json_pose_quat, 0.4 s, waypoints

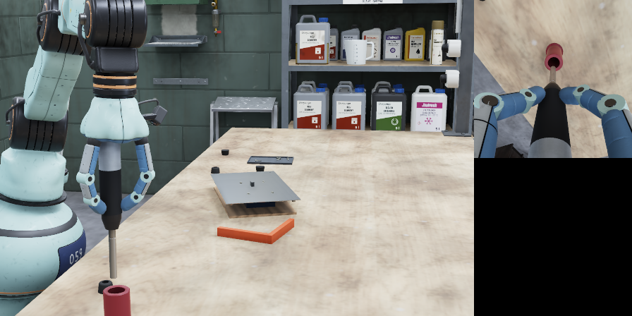R 342 -525 986, -4 -3 -100, 57 -82 0, 23, tips 0 -18 145, 14 9 145, -22 11 146. Base. Camera 685 -1395 1244, -18 96 -21, 98 18 -1
{"arm": {"position": [0.342, -0.525, 0.986], "rotation": [0.010, 0.954, 0.298, -0.027], "gripper": 0.023, "thumb": [0.000, -0.018, 0.145], "index": [0.014, 0.009, 0.145], "middle": [-0.022, 0.011, 0.146]}, "base": [0.000, 0.000, 0.000]}

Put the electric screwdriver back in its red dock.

{"arm": {"position": [0.343, -0.524, 0.969], "rotation": [0.014, 0.953, 0.300, -0.020], "gripper": 0.009, "thumb": [-0.001, 0.006, 0.131], "index": [-0.018, -0.004, 0.120], "middle": [0.014, -0.009, 0.118]}}
